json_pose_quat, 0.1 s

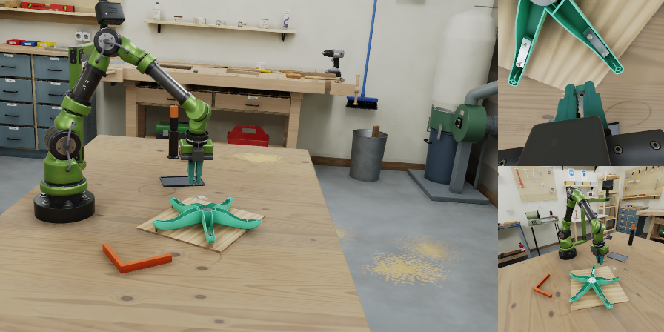R 372 73 109, -4 14 -99, -97 -26 0, 11. Camera 527 -1404 626, 1 95 -30, 100 2 7
{"arm": {"position": [0.372, 0.073, 0.109], "rotation": [0.045, -0.792, 0.606, 0.057], "gripper": 0.011}}

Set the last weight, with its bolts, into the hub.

{"arm": {"position": [0.369, 0.057, 0.111], "rotation": [0.043, -0.743, 0.667, 0.047], "gripper": 0.000}}
